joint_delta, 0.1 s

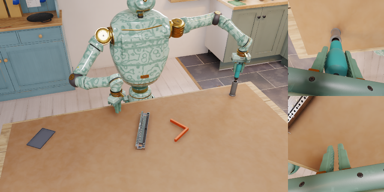R joints 35 43 -43 122 103 -135 65, 380 -226 117, 1 0 -100, 64 -77 0, 11. L joints 79 105 -86 98 120 -92 0, 288 617 205, 0 1 -100, -35 -94 0, 37. Torso joints 341. Base. Camera 1580 -364 1108, -78 19 -60, 25 97 -1

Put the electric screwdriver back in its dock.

R500500500500499500499500 L502504498502501508496490 B500500500
